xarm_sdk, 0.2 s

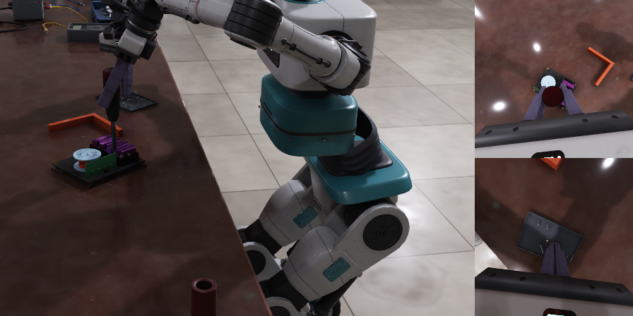R 448 -339 15, -1 -2 -100, 78 -62 1, 2. L 519 93 169, 41 -12 -90, -25 -97 1, 37. Base. Camera 589 1675 758, -20 -88 -42, -98 21 4
right.set_servo_cartesian([448.3, -339.3, 15.3, 179.5, 1.3, 51.5])
right.set_gripper_position(12)
left.set_servo_cartesian([519.0, 93.3, 168.8, 179.4, -25.5, -14.3])
left.set_gripper_position(247)
base.move(0.0, 0.0, 0.0)

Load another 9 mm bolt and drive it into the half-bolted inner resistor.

right.set_servo_cartesian([448.6, -340.0, 13.2, 179.5, 1.4, 51.4])
right.set_gripper_position(0)
left.set_servo_cartesian([518.7, 91.1, 167.8, 179.7, -25.1, -14.5])
left.set_gripper_position(170)
